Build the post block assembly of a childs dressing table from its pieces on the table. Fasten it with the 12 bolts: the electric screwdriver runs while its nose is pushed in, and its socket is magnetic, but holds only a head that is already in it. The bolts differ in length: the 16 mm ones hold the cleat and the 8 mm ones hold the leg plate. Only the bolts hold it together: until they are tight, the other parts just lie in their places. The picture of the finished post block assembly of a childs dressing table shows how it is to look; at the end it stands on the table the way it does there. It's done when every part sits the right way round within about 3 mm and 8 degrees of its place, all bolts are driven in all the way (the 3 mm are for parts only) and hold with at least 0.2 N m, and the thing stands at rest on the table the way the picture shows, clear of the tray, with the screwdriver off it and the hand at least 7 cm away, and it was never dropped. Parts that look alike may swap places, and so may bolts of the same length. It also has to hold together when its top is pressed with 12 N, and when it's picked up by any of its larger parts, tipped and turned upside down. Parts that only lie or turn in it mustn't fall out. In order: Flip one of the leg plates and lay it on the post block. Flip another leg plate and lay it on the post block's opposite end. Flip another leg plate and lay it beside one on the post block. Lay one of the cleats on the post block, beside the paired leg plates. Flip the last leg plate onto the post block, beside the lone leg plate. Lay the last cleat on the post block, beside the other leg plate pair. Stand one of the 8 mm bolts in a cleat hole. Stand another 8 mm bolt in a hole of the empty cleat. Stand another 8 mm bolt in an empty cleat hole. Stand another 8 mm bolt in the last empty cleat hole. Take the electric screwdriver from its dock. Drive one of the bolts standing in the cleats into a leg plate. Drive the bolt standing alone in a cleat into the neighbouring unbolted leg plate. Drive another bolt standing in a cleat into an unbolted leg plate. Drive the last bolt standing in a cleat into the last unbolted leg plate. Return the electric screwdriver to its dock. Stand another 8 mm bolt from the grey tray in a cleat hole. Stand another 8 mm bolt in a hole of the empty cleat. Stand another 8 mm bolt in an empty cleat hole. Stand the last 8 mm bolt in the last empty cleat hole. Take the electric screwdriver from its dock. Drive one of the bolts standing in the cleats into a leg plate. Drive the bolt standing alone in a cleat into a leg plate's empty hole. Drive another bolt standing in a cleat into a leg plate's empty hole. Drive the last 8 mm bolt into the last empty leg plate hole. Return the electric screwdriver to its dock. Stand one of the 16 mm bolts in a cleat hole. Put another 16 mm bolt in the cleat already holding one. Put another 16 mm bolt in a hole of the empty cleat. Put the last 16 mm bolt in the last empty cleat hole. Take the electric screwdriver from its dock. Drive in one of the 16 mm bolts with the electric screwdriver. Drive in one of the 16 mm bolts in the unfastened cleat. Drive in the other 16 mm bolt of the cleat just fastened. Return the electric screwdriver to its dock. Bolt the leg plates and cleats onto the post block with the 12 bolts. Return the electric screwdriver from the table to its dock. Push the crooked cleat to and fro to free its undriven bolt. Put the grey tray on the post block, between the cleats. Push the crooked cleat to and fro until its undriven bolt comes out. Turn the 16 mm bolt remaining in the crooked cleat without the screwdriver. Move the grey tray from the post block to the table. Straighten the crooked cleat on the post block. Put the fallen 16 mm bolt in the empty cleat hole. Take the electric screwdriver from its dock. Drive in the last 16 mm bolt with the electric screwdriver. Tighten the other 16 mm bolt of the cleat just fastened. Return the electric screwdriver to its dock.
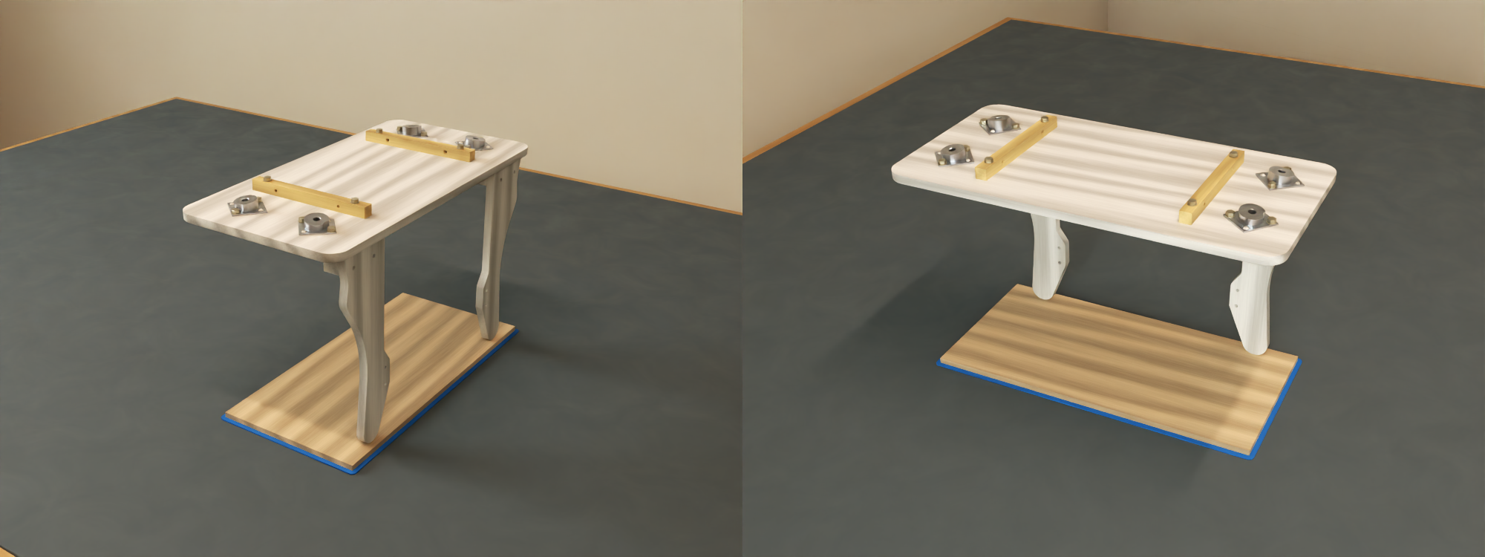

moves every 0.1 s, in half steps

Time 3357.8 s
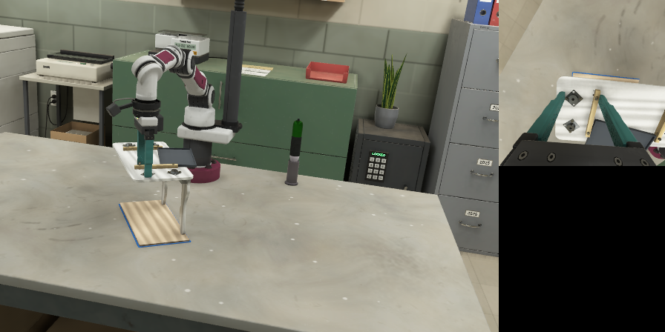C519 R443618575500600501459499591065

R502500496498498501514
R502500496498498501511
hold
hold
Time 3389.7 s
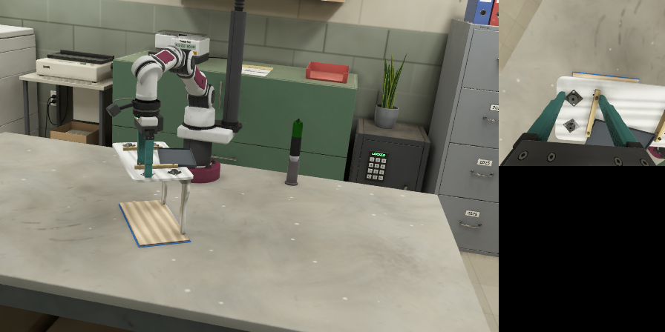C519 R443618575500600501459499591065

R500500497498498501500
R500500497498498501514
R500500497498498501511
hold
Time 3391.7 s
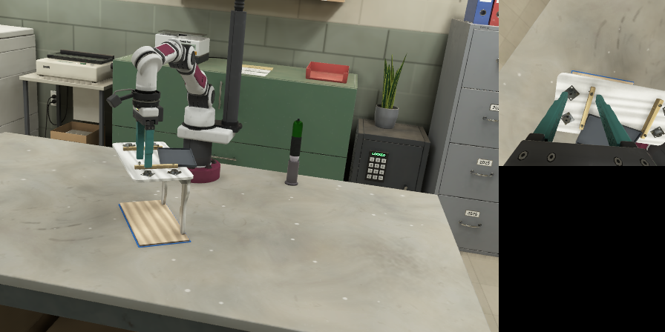C519 R442612576499600501452499588048

R500500500500500500460
R500500500500500500464
hold
hold
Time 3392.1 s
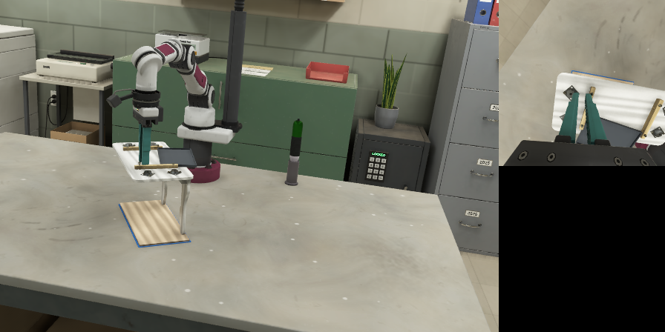C519 R442612576499600501452499588005

hold
R500504500
R500512500
R500518500
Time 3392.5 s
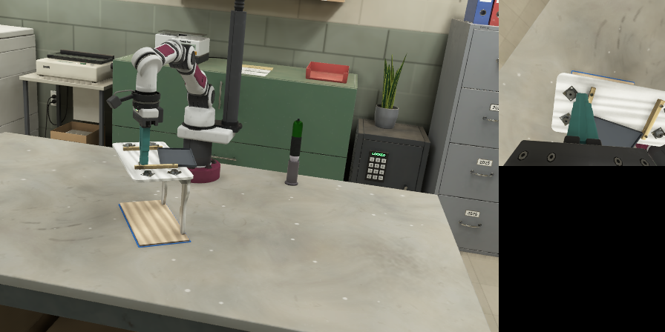C519 R442614576499600501452499588000

R500516500
R500512500
R500510500
R500508500
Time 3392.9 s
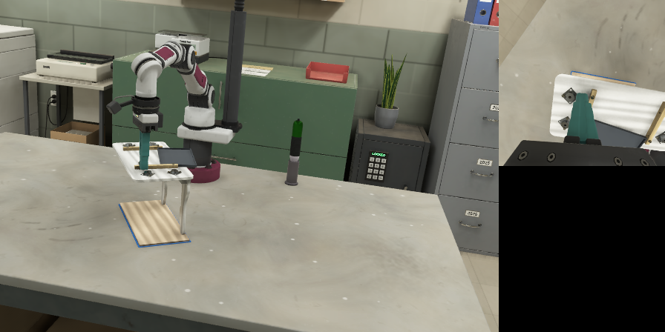C519 R442617576499600501452499588000

hold
hold
hold
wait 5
R500500500500500500514
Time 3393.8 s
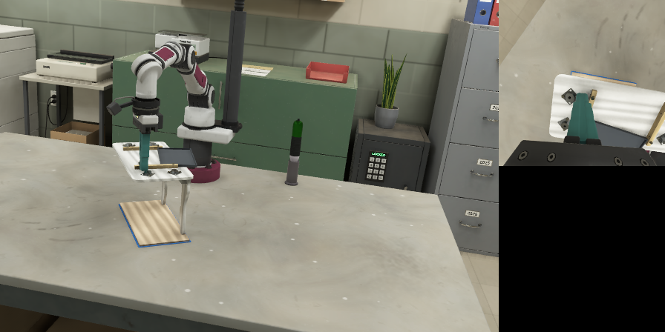C519 R442617576499600501452499588000

R500500500500500500512
hold
hold
hold
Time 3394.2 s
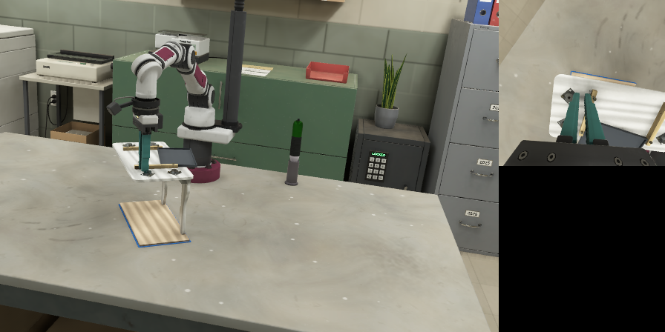C519 R442617576499600501452499588009

hold
R500500500500500500518
hold
hold
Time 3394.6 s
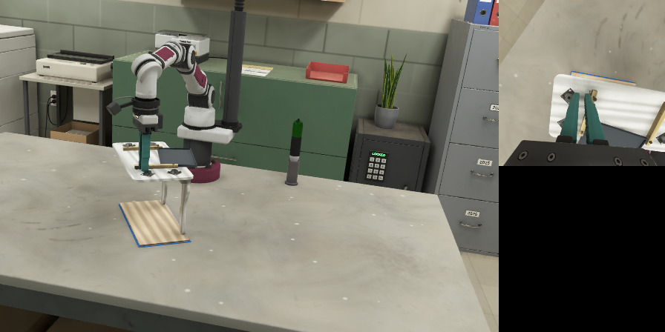C519 R442617576499600501452499588010

R500500500
hold
hold
hold
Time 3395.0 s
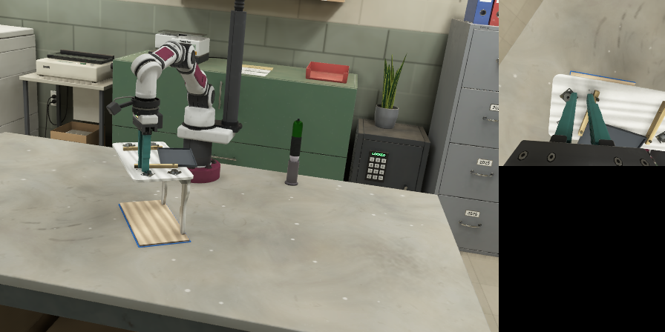C519 R442617577499600501453498588019

hold
hold
hold
hold
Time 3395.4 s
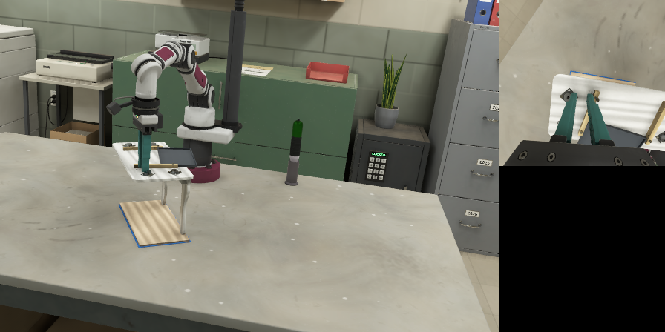C519 R442617577499600501453498588019

hold
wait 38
R500500497
R500500500
R498500501
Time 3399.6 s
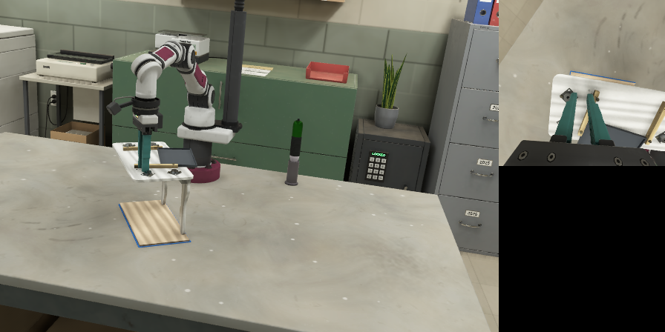C519 R442617577499600501453498588019

R498502501
hold
hold
hold
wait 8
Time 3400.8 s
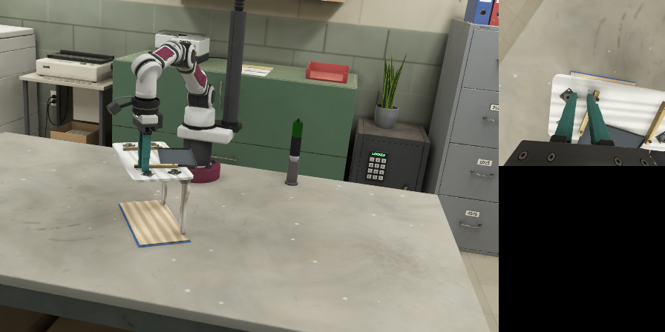C519 R442617577499600501453499588019

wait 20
R498502501500498500490
hold
hold
hold
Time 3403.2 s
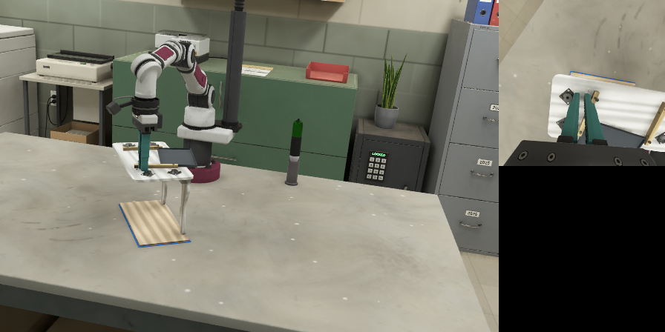C519 R442617577499600501453499588008

R500498500
R502490499
R502482499
R500478500
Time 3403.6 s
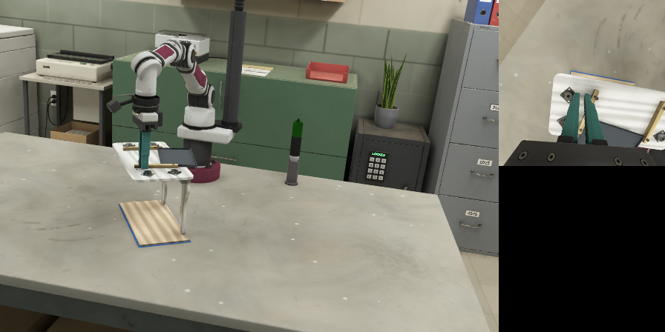C519 R442615577499600501452499588008

R498482501500516500500
R498490501500552500500
R500498500500580500500
R502500499500590500500
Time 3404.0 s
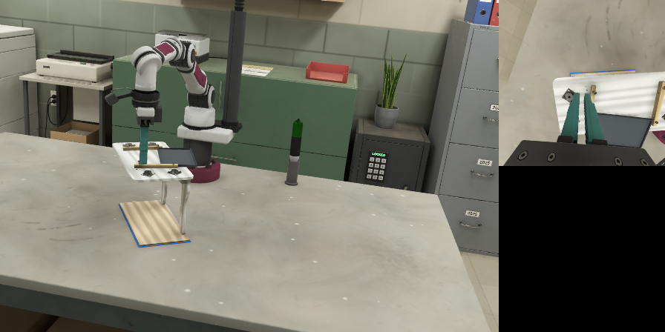C519 R442613577499600501475499597008

R502500499500590500500
R500500500500590500500
R500500500500590500500
R500500500500590500500
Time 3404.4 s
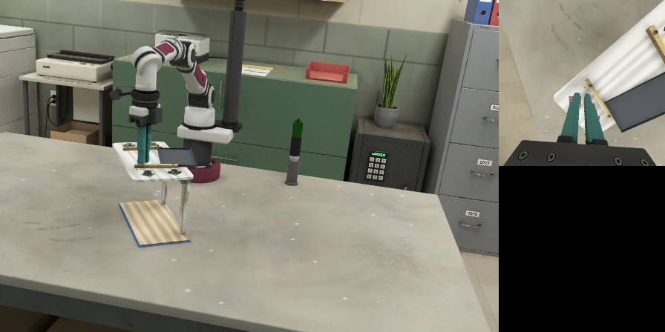C519 R442613577500600500546500589008

R500500500500590500500
R500500500502590499500
R503500510502574499500
R507500532500540500500
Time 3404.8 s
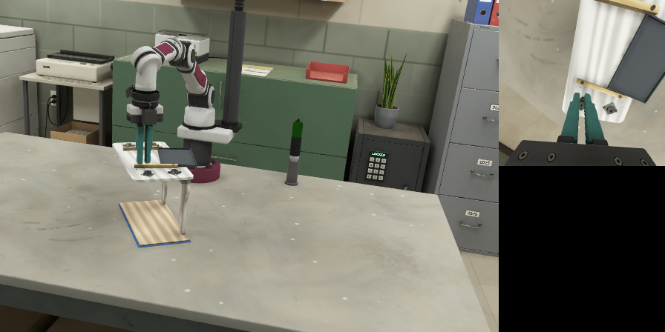C519 R442613578500600501589500546008

R508500551
R510498560
R508498551502500499540
R503500528502500499540
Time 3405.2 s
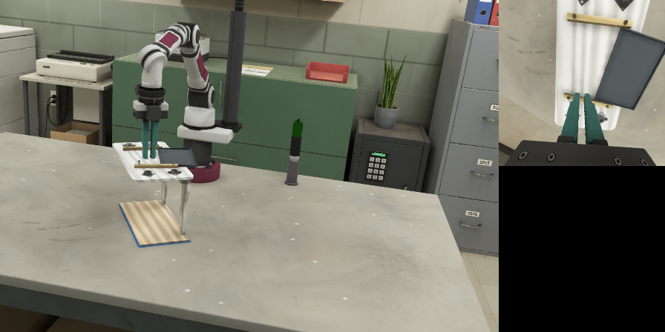C519 R444613589500600500591500540008

R499500508503498500540
R500500500501498502540
R500500500500500500540
R500500500500500500536
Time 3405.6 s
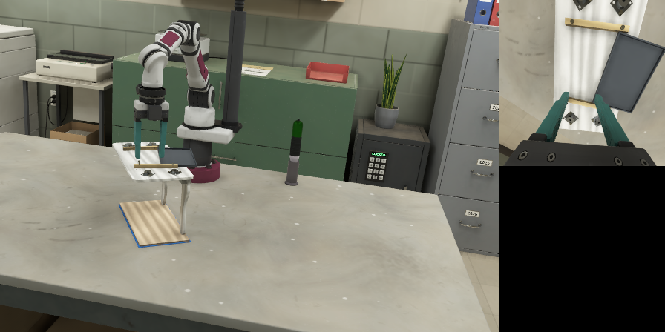C519 R444613590500600500591500541051

hold
hold
hold
hold
R500504500
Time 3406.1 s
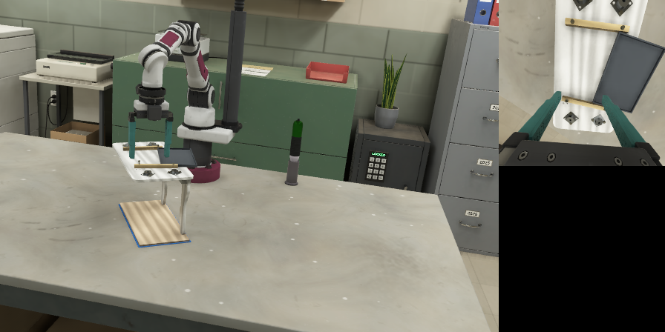C519 R444613590500600500591500541080

R500514500
R500520500
R501516502
R501510502
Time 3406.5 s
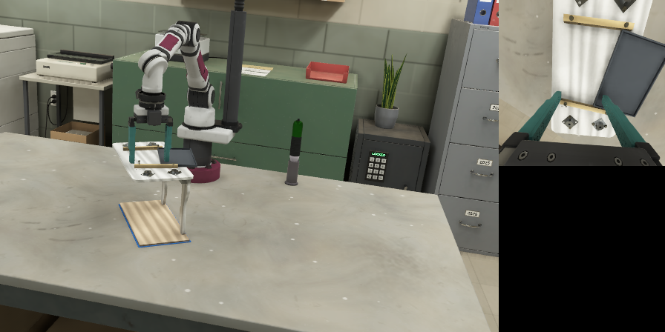C519 R444616590500600500591500541080

R500508500
R500506500
hold
hold
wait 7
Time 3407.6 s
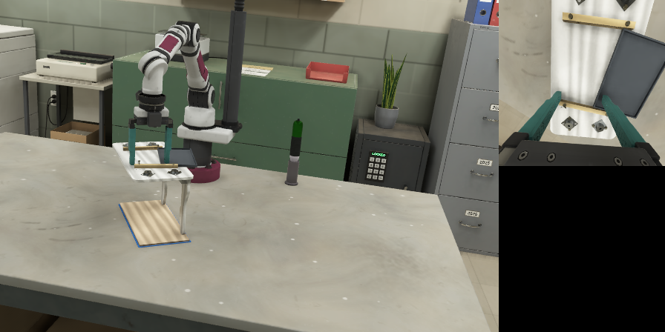C519 R444617590500600500591500541080

R496500498
R492500496
R492500493
R498500491
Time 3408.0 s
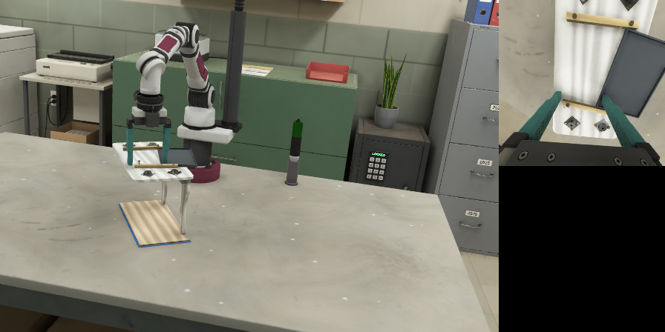C519 R442617589500600500591500541080

R501500492
R503500490
R504500492
hold
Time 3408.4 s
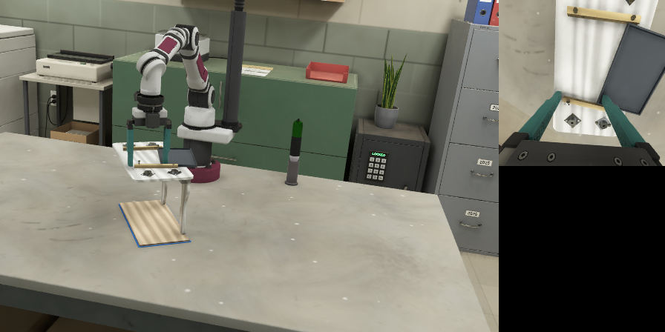C519 R443617587500600501591500541080

hold
R500500500500500500480
hold
hold
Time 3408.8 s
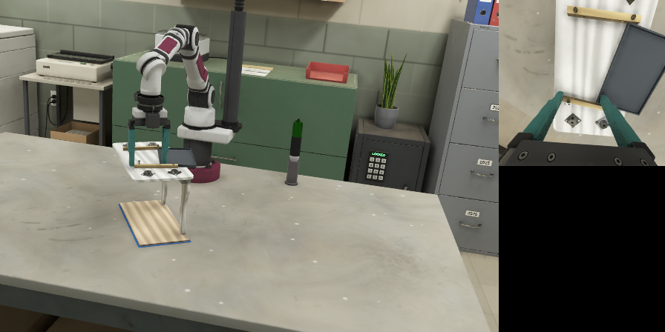C519 R443617587500600500591500541073

hold
hold
hold
hold
hold
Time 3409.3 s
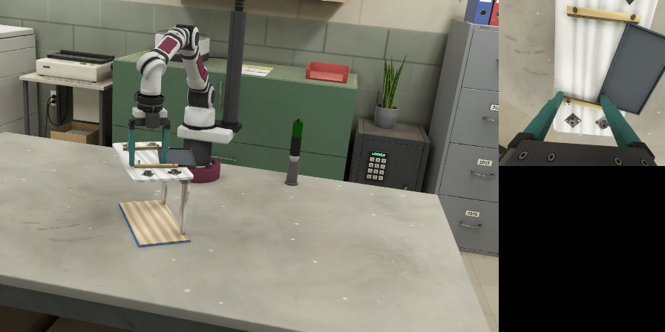C519 R443617587500600500591500541072

hold
hold
hold
hold
hold
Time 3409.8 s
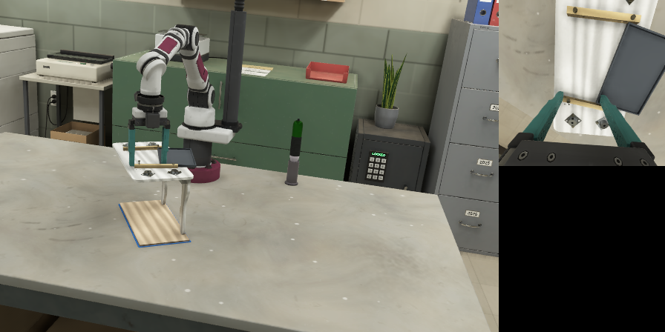C519 R443617587500600501591500541072

hold
hold
hold
hold
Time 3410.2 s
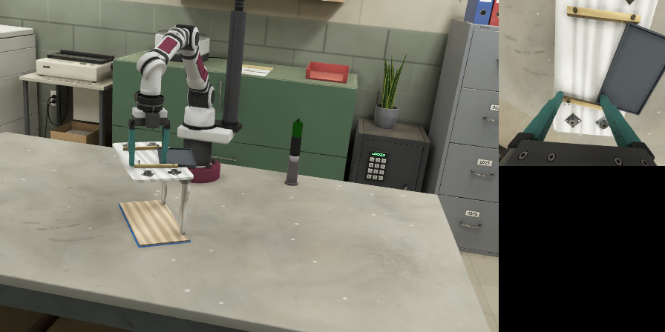C519 R443617587500600501591500541072

hold
hold
hold
hold
hold
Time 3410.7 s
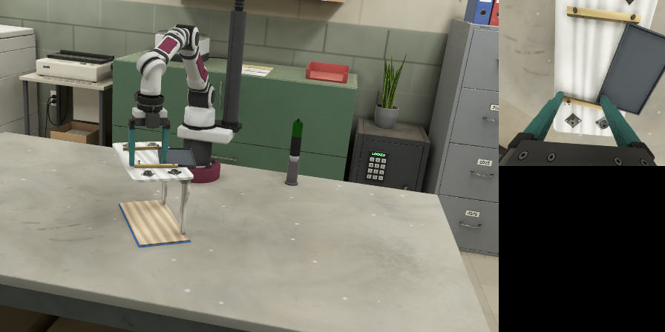C519 R443617587500600501591500540072

hold
hold
hold
hold
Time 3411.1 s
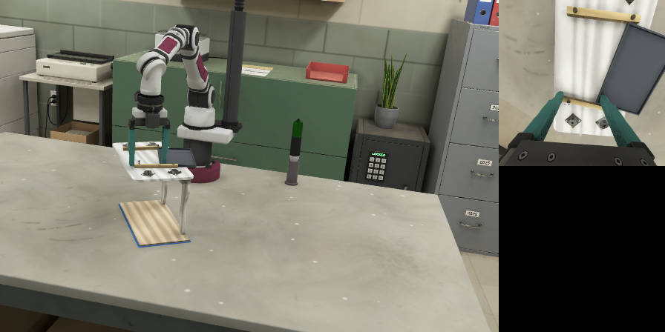C519 R443617587500600501591500540072

hold
hold
hold
hold
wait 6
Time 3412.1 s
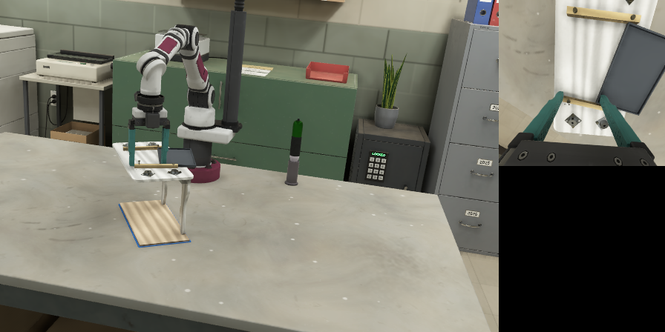C519 R443617587500600501591500540072

hold
hold
hold
hold
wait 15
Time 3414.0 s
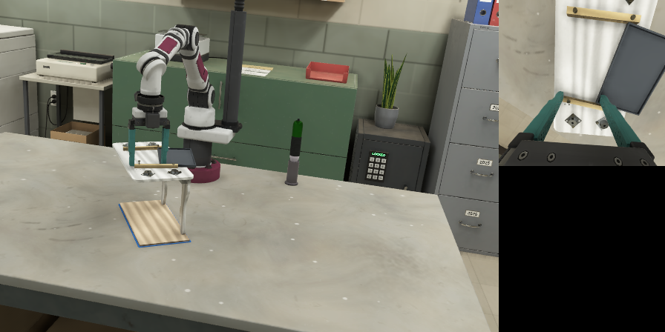C519 R443617587499600501591500540072

hold
hold
hold
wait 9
R502500499500498500514
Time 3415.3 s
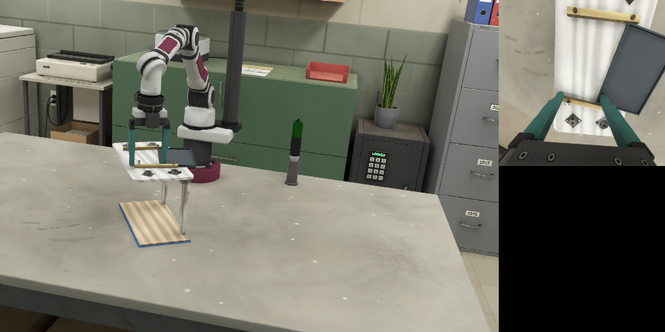C519 R443617587499600501591500540072

hold
hold
hold
hold
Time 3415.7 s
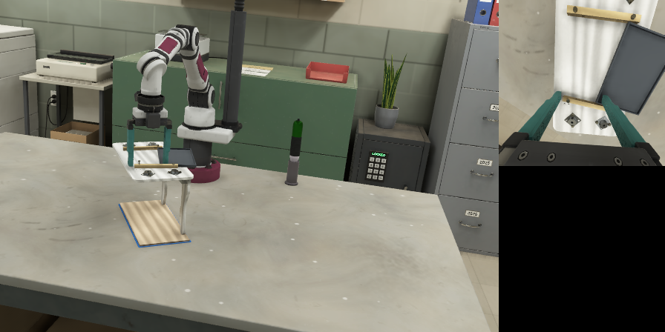C519 R443617587500600501591500541080

R500494500
R500484500
R498478501
R498478501
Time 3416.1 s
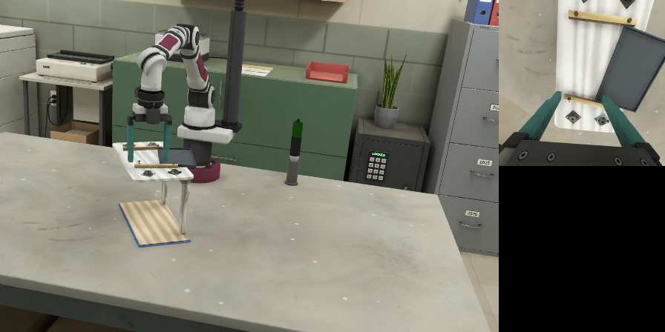C519 R443614587499600501591500541080

R500484500500470500500
R502494499500426500500
R500500500502398499500
R500500500502392499500
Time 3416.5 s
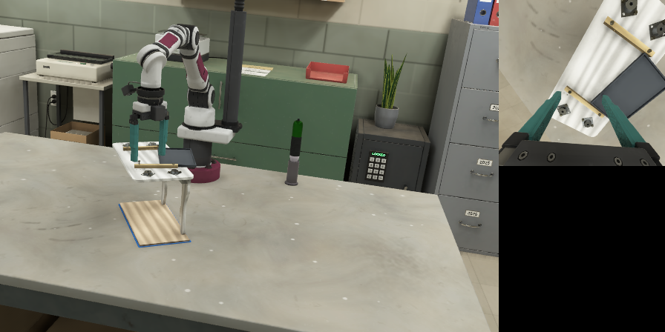C519 R443612587500600501557499582080

R500500500500392500500
R500500500500392500500
R500500500500392500500
R502500499500392500500
